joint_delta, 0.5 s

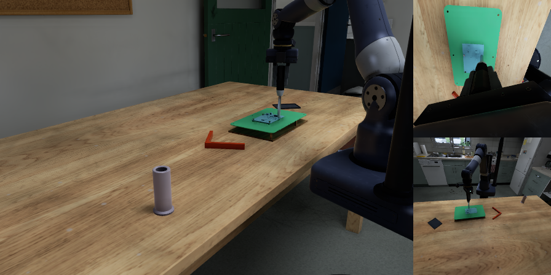R joints 13 36 73 0 72 39, 543 -110 180, -1 0 -100, -79 -61 0, 28. Torso joints 430. Base. Camera -385 862 417, 78 -53 -33, -57 -82 -1

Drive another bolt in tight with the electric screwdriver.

R499502504498493502472 B500500500
